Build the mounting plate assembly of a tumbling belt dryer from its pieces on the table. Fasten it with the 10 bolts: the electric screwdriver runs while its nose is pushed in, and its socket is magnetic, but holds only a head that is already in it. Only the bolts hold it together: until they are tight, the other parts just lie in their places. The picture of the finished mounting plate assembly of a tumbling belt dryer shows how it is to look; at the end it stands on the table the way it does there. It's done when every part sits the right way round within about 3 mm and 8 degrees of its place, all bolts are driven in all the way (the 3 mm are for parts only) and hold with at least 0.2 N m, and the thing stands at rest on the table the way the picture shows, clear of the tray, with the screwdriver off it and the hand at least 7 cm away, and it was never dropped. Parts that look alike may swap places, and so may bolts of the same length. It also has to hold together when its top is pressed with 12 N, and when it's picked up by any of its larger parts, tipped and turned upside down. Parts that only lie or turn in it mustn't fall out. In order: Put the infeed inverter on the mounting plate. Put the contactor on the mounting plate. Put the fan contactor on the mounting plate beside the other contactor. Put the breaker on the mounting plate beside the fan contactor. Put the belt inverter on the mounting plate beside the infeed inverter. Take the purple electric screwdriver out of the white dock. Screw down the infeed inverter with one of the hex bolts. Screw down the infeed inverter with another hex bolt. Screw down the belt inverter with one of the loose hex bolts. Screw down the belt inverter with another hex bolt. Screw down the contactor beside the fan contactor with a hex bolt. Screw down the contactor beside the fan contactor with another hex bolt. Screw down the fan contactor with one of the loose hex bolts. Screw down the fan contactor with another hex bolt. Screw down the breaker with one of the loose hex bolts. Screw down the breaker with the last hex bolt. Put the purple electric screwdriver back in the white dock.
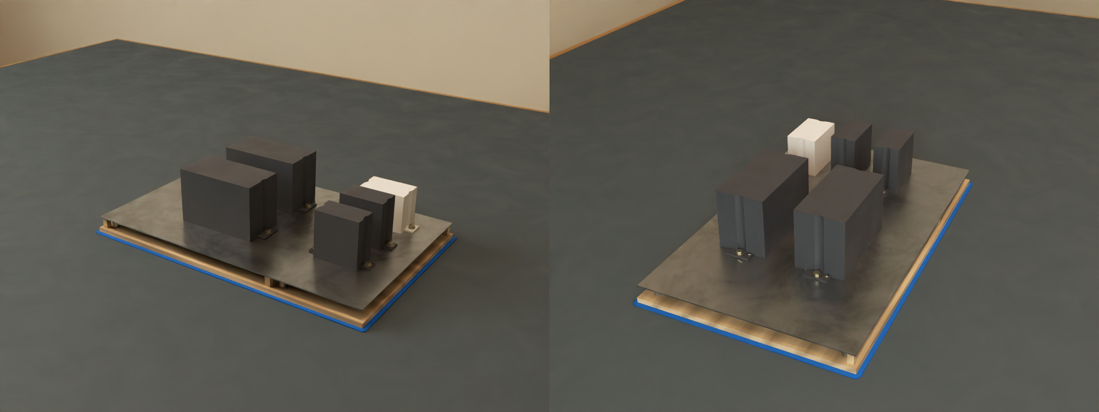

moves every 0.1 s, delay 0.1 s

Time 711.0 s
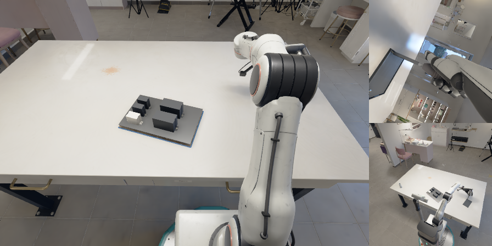C551 R626612398563532429574503568000t593635613i531545597m508545581r484545572l459560563e549554322 E500550

hold
R499498499
R499496499
R500494499
R500492499
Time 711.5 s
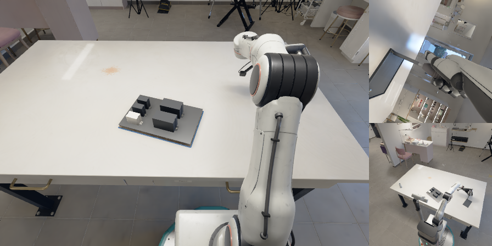C551 R625611398563531429574503568000t593635613i531545597m508545581r484545572l459560563e549554322 E500550

R502490498502501501500
R505487496504500504500
R512488491507500509500
R521495485511499516500
R527504481515499521500
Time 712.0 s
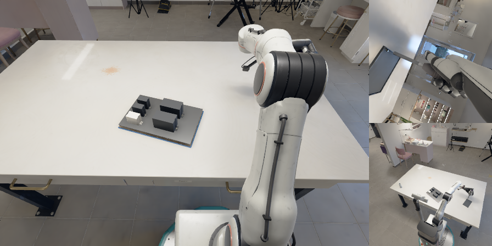C551 R628607396561538431574504568000t593635613i531545597m508545581r484545572l459560563e550551318 E500550

R528511480517499523500
R525517482518499523500
R522521484518498522500
R520524486517498522500
R517527489516499521500
